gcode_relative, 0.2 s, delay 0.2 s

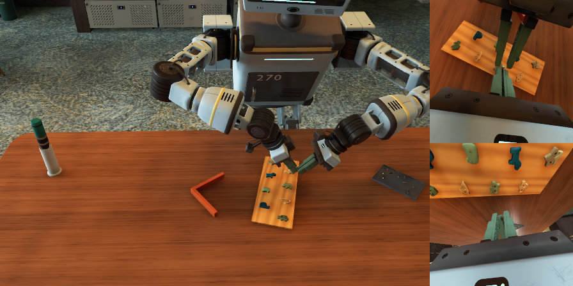R 484 -14 92, 0 55 -83, -100 0 0, 12. L 484 16 81, 0 -66 -76, -100 0 0, 2. Base. Camera 1353 -278 893, -78 1 -63, 2 100 0

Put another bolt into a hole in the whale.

T1 G91 G1 X0.1 Y0.3 Z-0.3
T2 G91 G1 X0.0 Y0.0 Z0.0 A0.0 B0.0 C0.0 S0.0
